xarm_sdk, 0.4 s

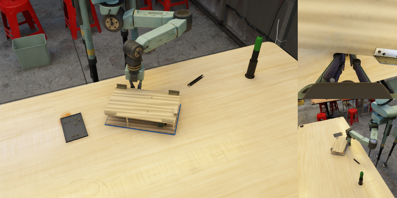R 593 -8 777, 0 0 -100, -42 -91 0, 11. Base. Camera 1618 -281 1713, -70 23 -68, 34 94 -3
arm.set_servo_cartesian([592.8, -8.0, 777.4, 180.0, 0.0, -24.8])
arm.set_gripper_position(81)
base.move(0.0, 0.0, 0.0)

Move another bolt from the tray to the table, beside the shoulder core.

arm.set_servo_cartesian([592.5, -8.1, 811.1, 179.9, 0.1, -15.5])
